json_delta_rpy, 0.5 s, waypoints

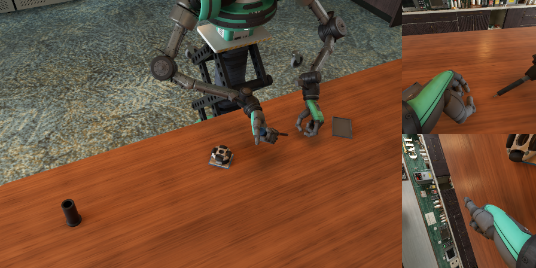R 562 -157 923, 87 33 36, 49 -50 -71, 0, tips 65 95 80, 22 43 76, 5 42 75, -11 39 72, -29 50 76. L 499 24 789, 11 -54 -84, -98 -20 1, 3, tips 18 -34 106, 18 -60 108, 7 -43 74, -10 -40 66, -22 -39 60. Base. Camera 1253 -804 1810, -63 32 -70, 44 90 2

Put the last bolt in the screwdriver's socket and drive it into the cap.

{"right": {"position": {"x": -44.0, "y": -67.5, "z": 60.0}, "rotation": {"roll": -29.9, "pitch": -3.5, "yaw": -3.6}, "thumb": {"thumb_x": -1.0, "thumb_y": 0.6, "thumb_z": -0.1}, "index": {"index_x": 0.1, "index_y": 0.3, "index_z": -2.7}, "middle": {"middle_x": 0.0, "middle_y": 0.9, "middle_z": -3.9}, "ring": {"ring_x": -0.3, "ring_y": 1.7, "ring_z": -2.5}, "little": {"little_x": 0.0, "little_y": 0.1, "little_z": -0.8}}, "left": {"position": {"x": -17.3, "y": -58.3, "z": 10.0}, "rotation": {"roll": 0.0, "pitch": 0.2, "yaw": -0.2}, "grip": 0.05, "thumb": {"thumb_x": 0.0, "thumb_y": 2.1, "thumb_z": 0.0}, "index": {"index_x": 0.0, "index_y": -2.1, "index_z": 0.0}, "middle": {"middle_x": 0.0, "middle_y": -0.2, "middle_z": -0.6}, "ring": {"ring_x": 0.0, "ring_y": -0.6, "ring_z": -0.9}, "little": {"little_x": 0.1, "little_y": 0.0, "little_z": -0.5}}, "base": {"forward": 0.1, "left": 0.4, "turn_left": 0.0}}
